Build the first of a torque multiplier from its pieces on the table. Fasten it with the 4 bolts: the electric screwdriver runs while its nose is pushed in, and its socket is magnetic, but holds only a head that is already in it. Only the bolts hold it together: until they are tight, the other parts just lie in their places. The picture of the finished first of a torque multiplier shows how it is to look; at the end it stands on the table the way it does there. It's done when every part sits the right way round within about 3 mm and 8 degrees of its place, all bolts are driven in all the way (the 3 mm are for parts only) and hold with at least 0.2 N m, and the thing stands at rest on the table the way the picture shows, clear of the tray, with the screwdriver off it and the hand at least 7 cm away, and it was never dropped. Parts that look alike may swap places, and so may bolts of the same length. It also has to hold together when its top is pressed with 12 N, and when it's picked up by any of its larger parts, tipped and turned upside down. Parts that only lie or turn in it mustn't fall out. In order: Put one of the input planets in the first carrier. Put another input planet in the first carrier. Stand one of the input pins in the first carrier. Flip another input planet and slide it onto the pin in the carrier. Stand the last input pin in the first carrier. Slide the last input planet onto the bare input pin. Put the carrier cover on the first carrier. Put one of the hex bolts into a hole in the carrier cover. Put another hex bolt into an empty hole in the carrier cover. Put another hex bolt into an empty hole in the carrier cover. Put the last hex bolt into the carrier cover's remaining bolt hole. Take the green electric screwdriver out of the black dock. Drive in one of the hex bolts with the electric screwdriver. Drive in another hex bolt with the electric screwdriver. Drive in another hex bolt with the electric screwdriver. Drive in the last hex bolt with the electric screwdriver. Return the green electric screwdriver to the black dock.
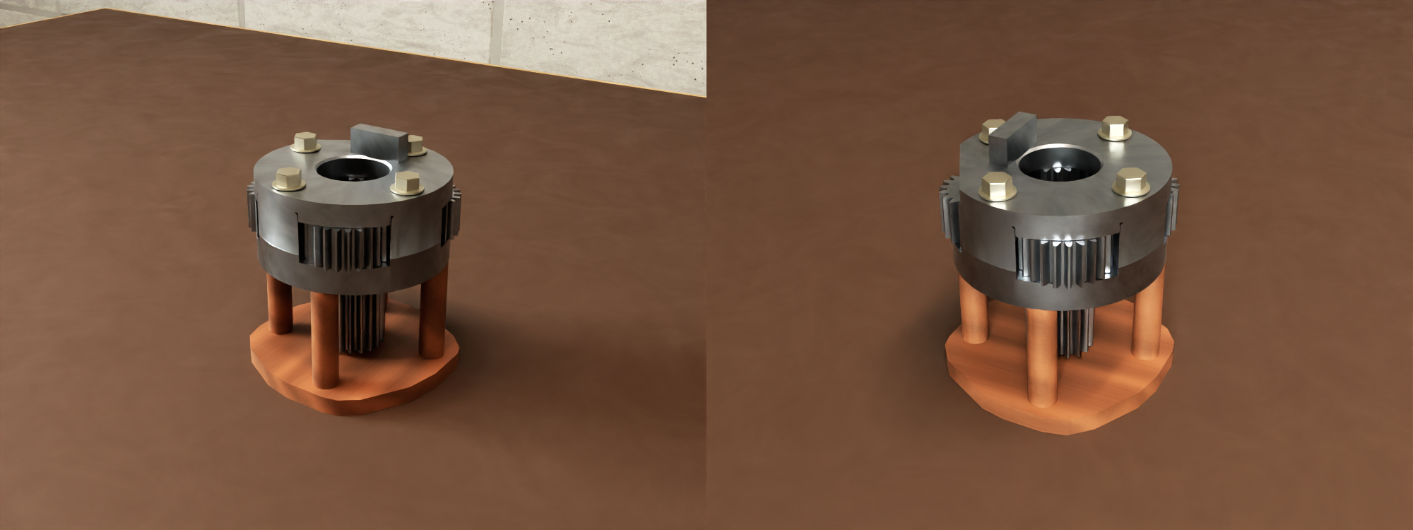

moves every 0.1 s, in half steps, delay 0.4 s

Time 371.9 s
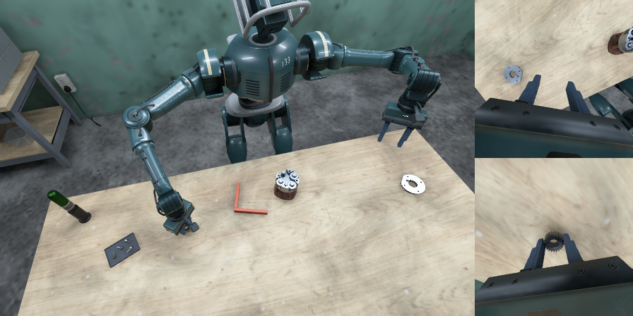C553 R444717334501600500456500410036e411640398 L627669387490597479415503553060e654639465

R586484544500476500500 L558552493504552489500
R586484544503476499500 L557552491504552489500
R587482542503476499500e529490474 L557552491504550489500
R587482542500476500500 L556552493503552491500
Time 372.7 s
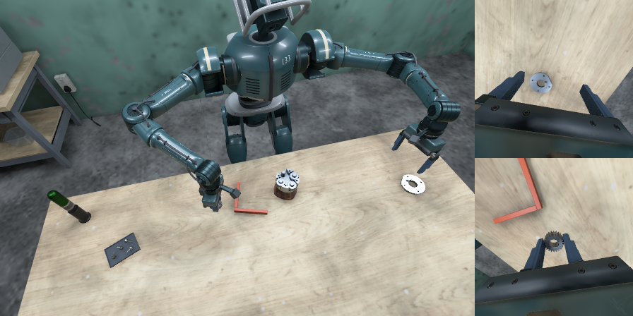C553 R479704352501600500488500401036e417634392 L653691383495599491478507597110e653643462

R585482546500476500500 L552550491506548496500
R586484544500476500500 L545562493506542496500
R588484545501478498500e570488470 L532558495504528495500
R587484547501478498500 L514542497501514496500e491512488
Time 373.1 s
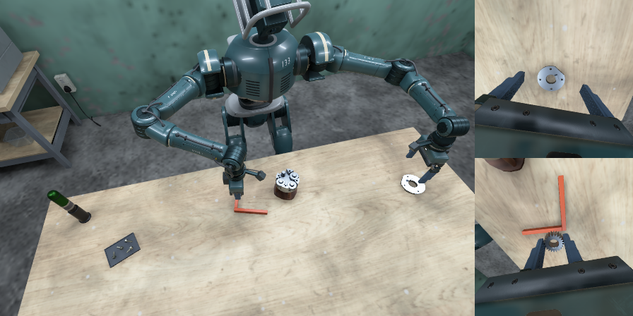C553 R498700362501600500505500400036e428632385 L666703381498600498518502598110e651646455

R585484546500476500500 L503524499
R585484546500476500500e583490483 L502510501
R581488540501478498500
R572504537500482500500
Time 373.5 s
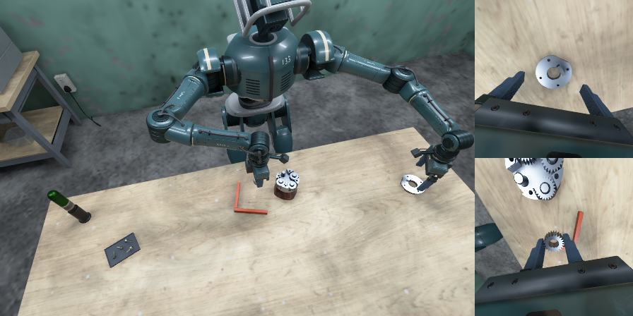C553 R518697372501600500523500403036e443630379 L673714379500600502539499592110e649650449

R552516526500486500500
R526522512
R506518502
R500510500
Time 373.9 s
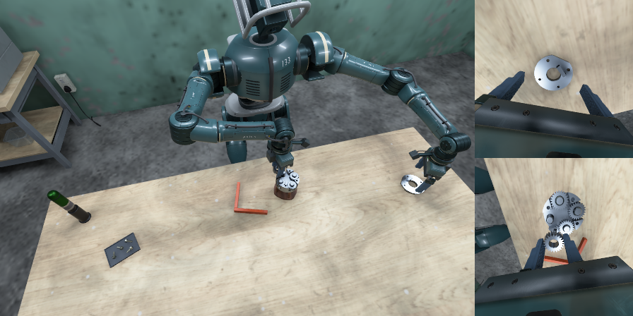C553 R536695381501600500539500408036e461630376 L673716379500600501539499592110e649651450

hold
hold
hold
hold
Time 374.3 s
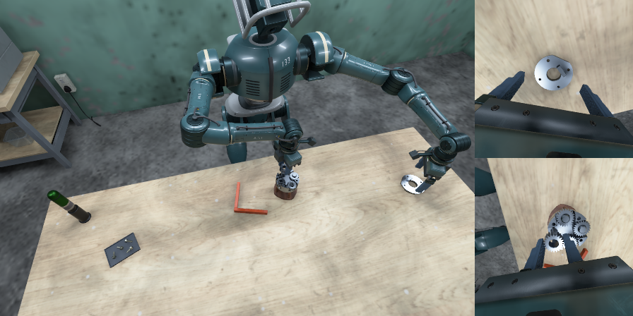C553 R539699383501600501542500409036e465632376 L673716379500600501539499592110e649651450

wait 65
R500504500
R498510499500498500500
R498512499
R500512500503500499500
R500510500
R500510500500500500500
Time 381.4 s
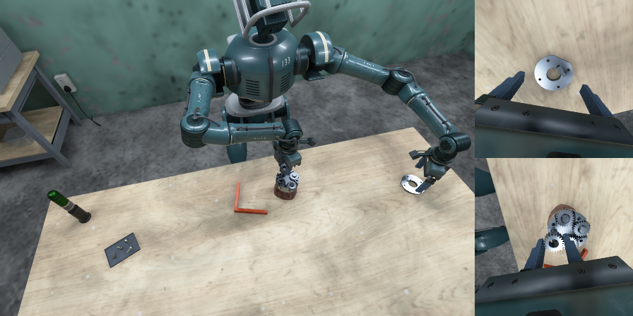C553 R539700383501600500542500409036e465633376 L673716379500600501539499592110e649651450

R500510500
R500512500
R500512500
R500510500
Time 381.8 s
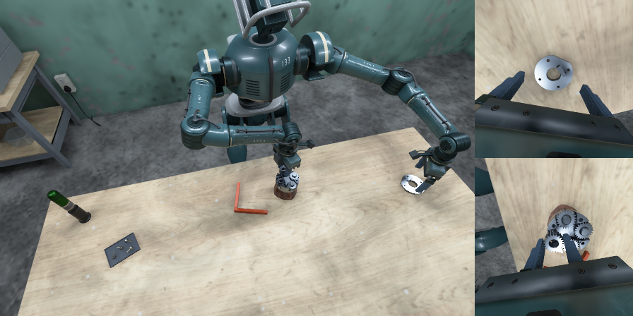C553 R539702383501600502543501409036e465634376 L673716379500600501539499592110e649651450

R500510500
R500510500e502498501
R500510500 Le500498500
R500510500e500504500
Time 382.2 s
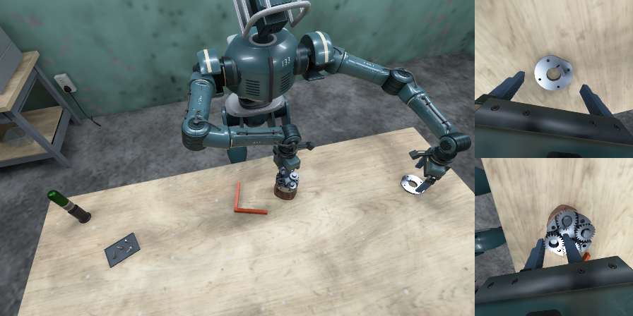C553 R539705383501600501543501410036e465636375 L673716379500600501539499592110e649651450

R500510500 Le498494499
R500510500e500510500
R500506500 Le500494500
hold
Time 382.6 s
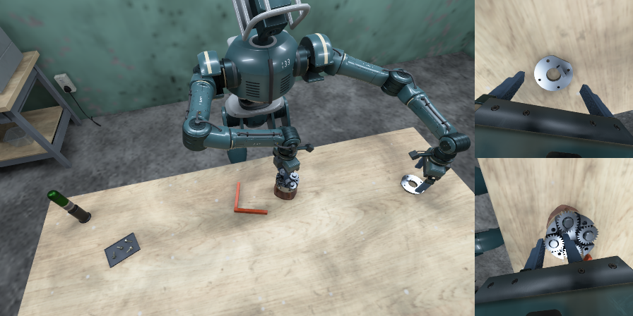C553 R539707383501600501543501410036e466636375 L673715379500600501539499592110e649651450

hold
hold
hold
R500502500500500500514
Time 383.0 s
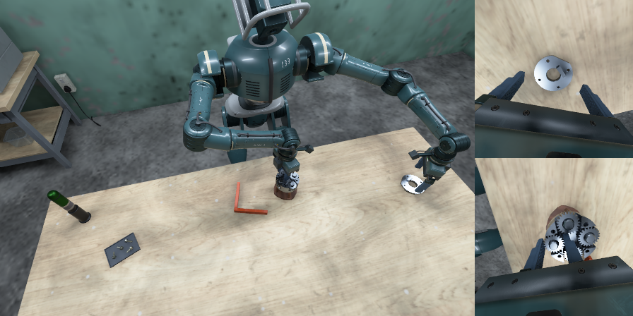C553 R539709383501600501543500410036e466636375 L673716379500600501539499592110e649650450

R500500500500500500506
R500498500
hold
hold
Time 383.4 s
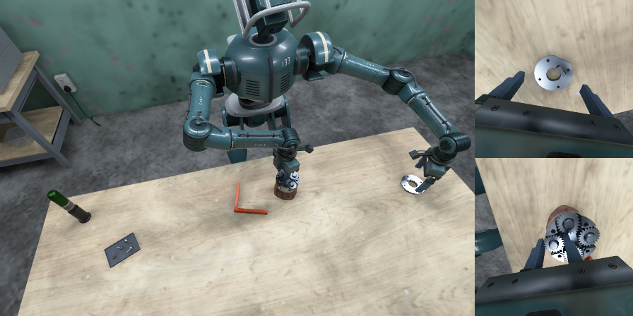C553 R539709383501600501543500410036e466636375 L673716379500600501539499592110e649651450

hold
hold
hold
hold
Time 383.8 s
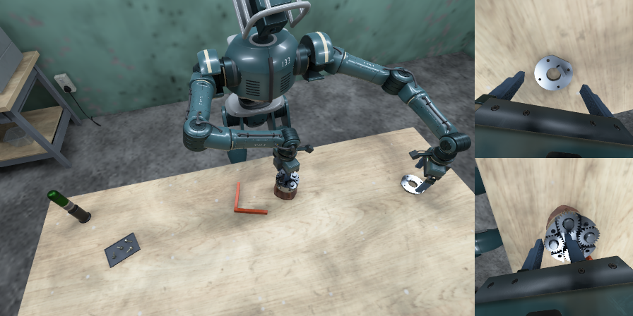C553 R539709383501600501543500410042e466636375 L673716379500600501539499592110e649651450

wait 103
R500498500 L500502500
R500488500 L500512500
R500474500 L500526500
R500456500 L500538500
R500442500 L500542500
R500450500 L500536500
R500468500 L500526500
R499486502 L501514498
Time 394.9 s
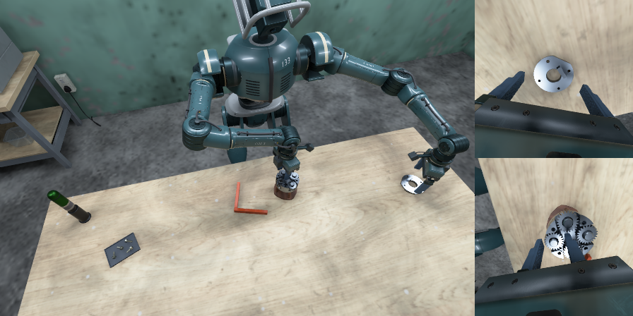C553 R539704383501600501543500410042e465633376 L673720379500600501539499592110e648653449

R500496500
hold
L500500500498500499460
L499500502500500500460
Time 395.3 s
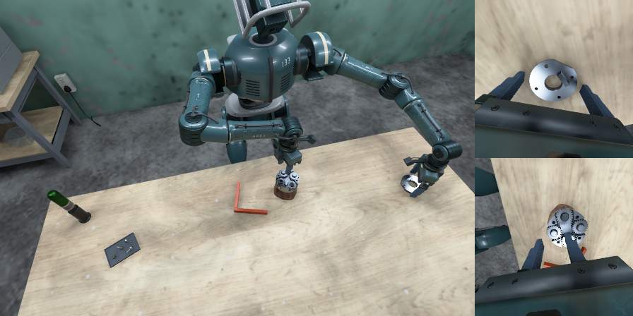C553 R539695383501600501543500410042e464630376 L673727379500600501539499592110e647655447

L499500502500500500460
L500500500500500500460
L500500500500500500460
L502500501500500500490
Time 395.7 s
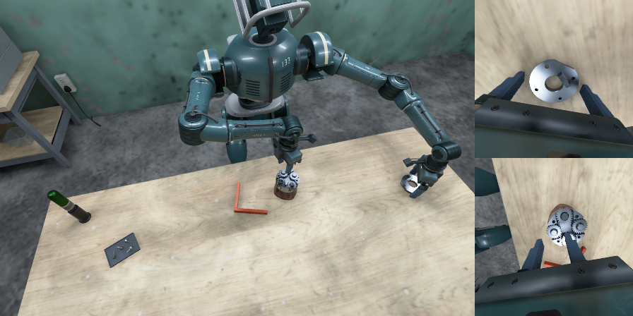C553 R539695383501600501543500410042e464630376 L673727379501600501539499592105e647655448

L502500501500500500490
L502500501500500500490
hold
hold
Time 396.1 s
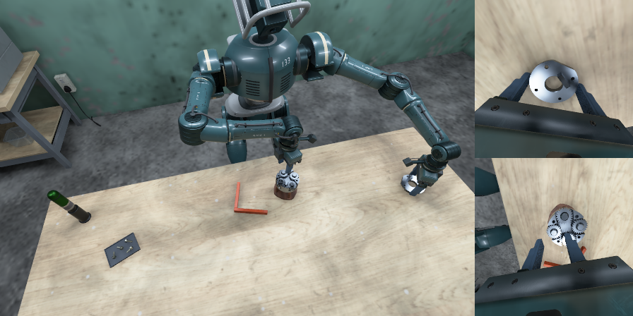C553 R539695383501600501543500410042e464630376 L673727379500600501539499592089e647655448

hold
hold
hold
hold
hold
hold
hold
hold
hold
hold
hold
L500500500
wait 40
R491496497500504500500 L500490500
R479492492498508499500 L500474500
R461484484497516497500 L492448499500494500500
R445476476498526495500 L479424499500488500500
R430470470496532494500 L452426497500472500500
R421468467496536494500e411482521 L425446496500454500500
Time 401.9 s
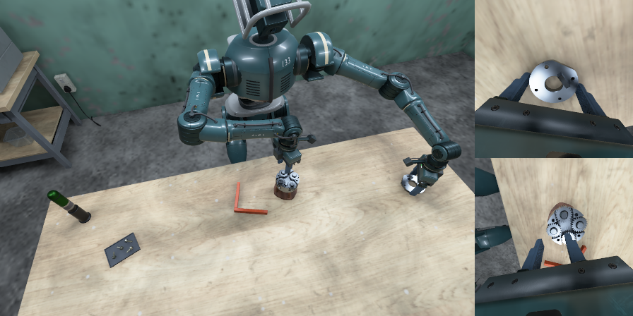C553 R536694382502600500538499408042e462629376 L673724379500600501539499592089e647654448

R417468465496538492500 L406466495500446500500
R417468465496538492500 L400478495500442500500
R417466465498536493500 L396486492499440502500
R418464463498536493500 L397484490499438502500
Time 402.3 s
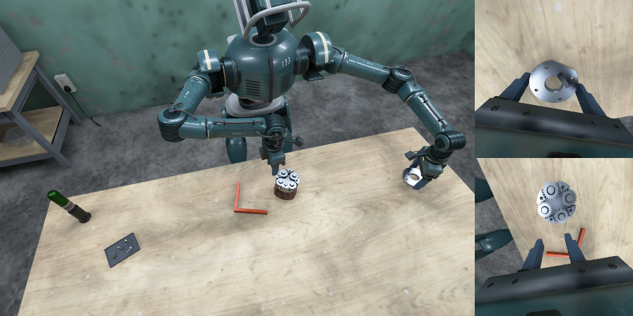C553 R522688376506600497517496402042e444626379 L663711379501600501519499598089e650649452

R417466465496538492500 L398482493502438501500
R417466465497538490500e431496554 L398482493502438501500
R417464465499536491500 L398484493499438502500e486502467
R417464465499536491500 L400484493499440502500
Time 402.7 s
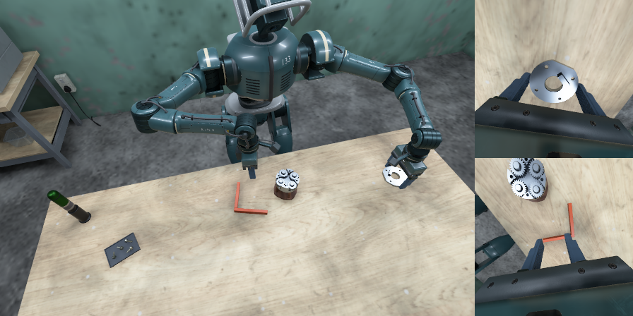C553 R503680367511599492488493401042e424625388 L640707378500600501473500596089e649650451

R419464464500536489500 L398484493500440500500
R418466463502536490500 L400484493500438500500
R423468465501534492500 L400484493500438500500
R431472473499530491500 L400484493499438502500
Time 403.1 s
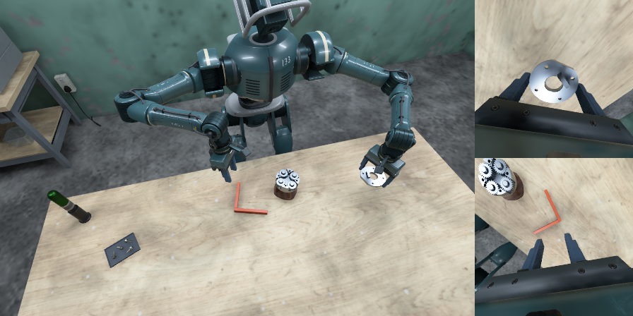C553 R484672360515598487460494409042e410625400 L617704376499600500432499574089e646651444

R450478480498524493500 L398482493499438502500e459504444
R468486488499516496500 L398482493500440500500
R485494494 L400484493500440500500
R494500498 L400484493499438502500
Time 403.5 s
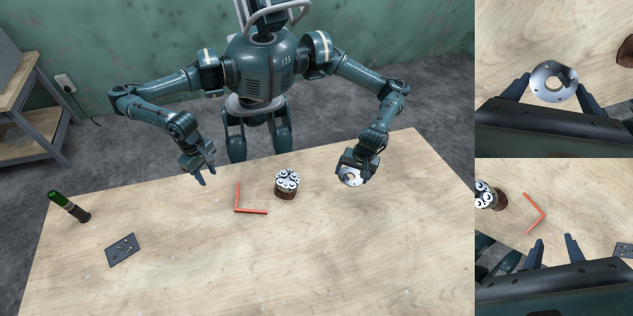C553 R467665352519597483437499422042e402628410 L594701375499600500406499534089e639654433

R498500499500500500500 L398484493501438503500e437502445
Re500496500 L398484493500438500500e436482447
L405484493500442500500e436476453
L413484494499448502500
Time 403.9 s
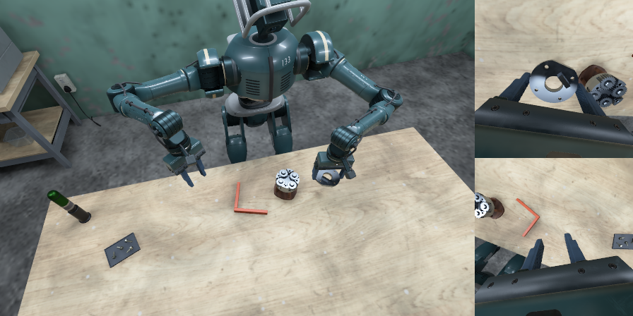C553 R463663351520596481432500427042e400628412 L571697373499600500401499488089e627655421

L442500496500464500500
L471514498500482500500
L491512501
L497504501499498502500
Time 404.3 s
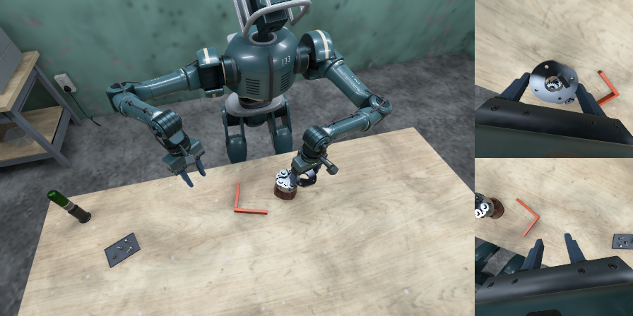C553 R463663351520596481432500427042e400627412 L549694371499600500416499447089e612652410

L500498500
hold
hold
hold
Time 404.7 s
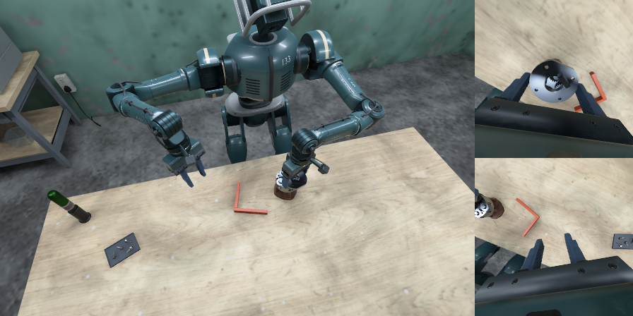C553 R463663351520596481432500427042e400628412 L545697370499600500420499439089e609654409

hold
hold
hold
hold
hold
hold
L500498500
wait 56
L497500503
L492504510501500498500
L486508520
L479512528503502499500
L480516527503502499500
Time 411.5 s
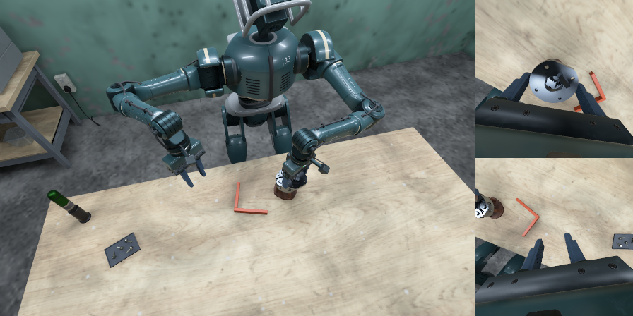C553 R463663351520596481432500427042e400628412 L545697371499600500420499439089e609654409

L487518517
L495512509
L499504502
hold
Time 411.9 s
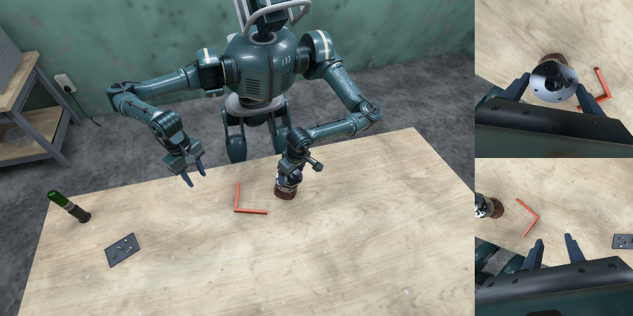C553 R463663351520596481432500427042e400628412 L541700376500600501420501440089e608656409

L500498500
hold
hold
L500498500
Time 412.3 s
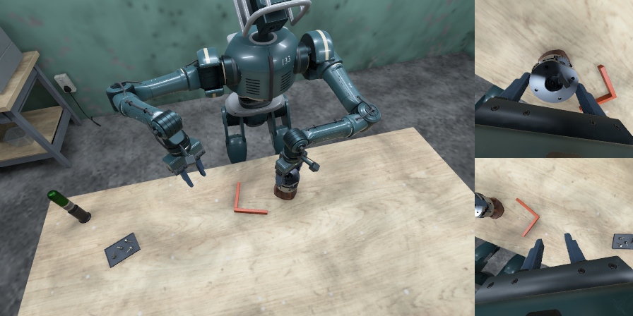C553 R463663351520596481432500427042e400628412 L541702377500600501420501440089e607657409

L500502500
L500506500
L500506500
L500506500
L500508500
L500508500
L500506500
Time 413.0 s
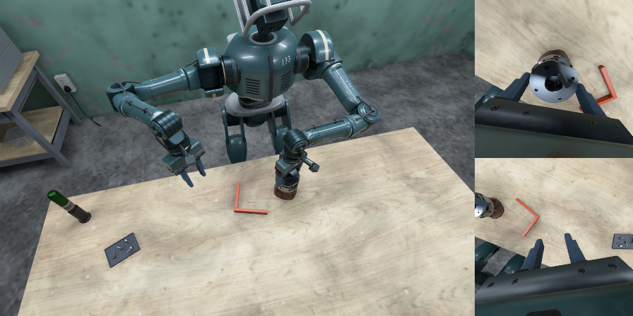C553 R463663351520596481432500427042e400628412 L541703377500600501420501440089e607658409

L500506500
hold
hold
hold
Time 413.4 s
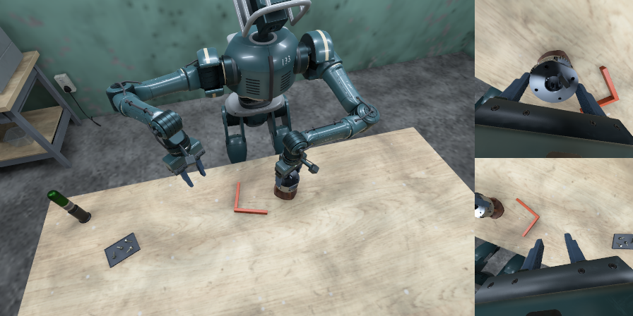C553 R463663351520596481432500427042e400627412 L541705377500600501420501440089e608659410

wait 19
L500506500503500499515
L500502500
L500498500501500498500
hold
hold
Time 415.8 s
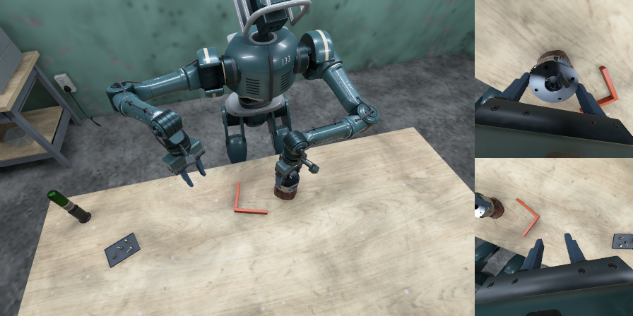C553 R463663351520596481432500427042e400628412 L541705377500600501420500440089e608659410

hold
hold
hold
hold
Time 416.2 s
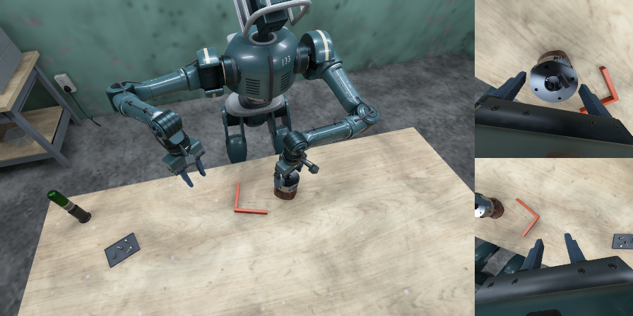C553 R463663351520596481432500427042e400628412 L541705377500600501420501440104e607659410

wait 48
L500496500
L500486500
L502470501e503480492
L504448499500502500500e508458490
L515434499500506500500e519442494
L542438502497516503500
L569452508494526504500
